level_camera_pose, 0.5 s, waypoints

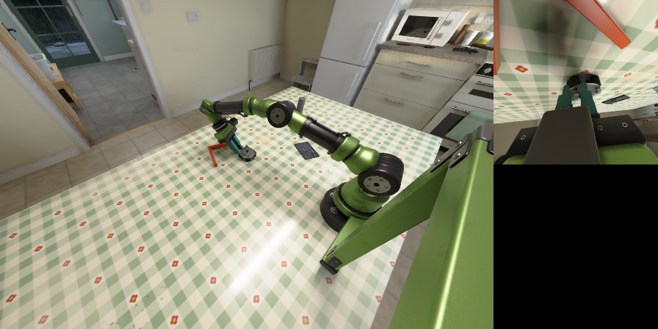R -40 503 575, 52 83 -20, 39 -2 92, 20. Camera 547, 0 73 69, 100 0 0
R490626394552583480539498592020

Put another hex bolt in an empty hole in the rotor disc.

R490620394552583480538498592021
